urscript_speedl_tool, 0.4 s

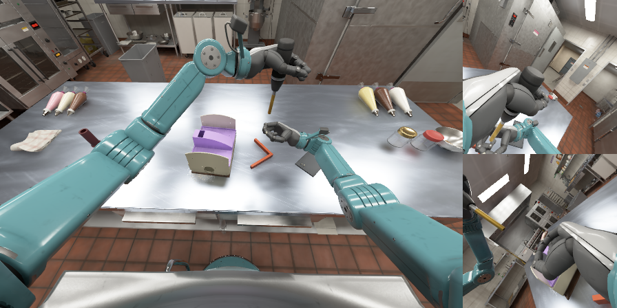R 119 394 395, -87 -17 -46, -47 -2 88, 0, tips 18 41 106, 19 53 107, 6 45 65. L 170 168 377, 87 24 -42, -44 3 -90, 0, tips 15 -43 122, 21 -47 124, 5 -41 122. Base. Head 1 52. Camera 607, 0 79 62, 100 0 0

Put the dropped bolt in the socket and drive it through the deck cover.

speedl(in_tool([-0.001, 0.001, 0.001, 0.00, 0.00, 0.00]), a=5) # right
rq_move(254) # right
set_thumb([0.000, 0.000, 0.000]) # right
set_index([0.000, 0.000, 0.000]) # right
set_middle([0.000, 0.000, 0.000]) # right
speedl(in_tool([0.006, 0.000, 0.012, -0.05, 0.00, 0.01]), a=5) # left
rq_move(255) # left
set_thumb([0.000, 0.000, 0.000]) # left
set_index([0.000, 0.000, 0.000]) # left
set_middle([0.000, 0.000, 0.000]) # left
set_base([0.000, 0.000, 0.000])
set_head([0.00, 0.00])
